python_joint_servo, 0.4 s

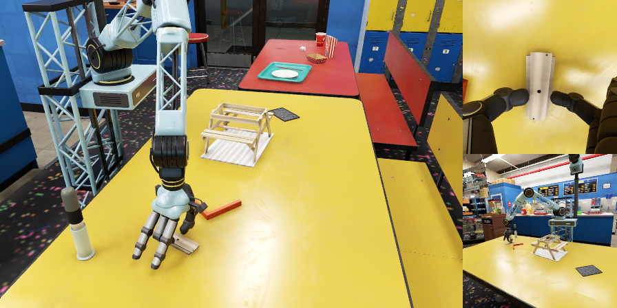R joints 36 55 -26 96 34 35 36, 462 -583 21, -2 -4 -100, -43 -90 4, 32, tips 0 -29 158, 30 119 162, 0 27 160, -30 125 157. Torso joints 509. Base. Camera 729 -1325 729, -13 86 -49, 99 14 -1
arm.servo_j([0.635, 0.964, -0.449, 1.670, 0.587, 0.618, 0.624])
arm.gripper.move(0.032)
arm.move_thumb(0.000, -0.029, 0.158)
arm.move_index(0.030, 0.119, 0.162)
arm.move_middle(0.000, 0.027, 0.160)
arm.move_ring(-0.030, 0.125, 0.157)
torso.move(0.509)
base.move(0.000, 0.000, 0.000)

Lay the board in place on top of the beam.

arm.servo_j([0.641, 0.982, -0.441, 1.665, 0.595, 0.605, 0.624])
arm.move_index(0.030, 0.124, 0.156)
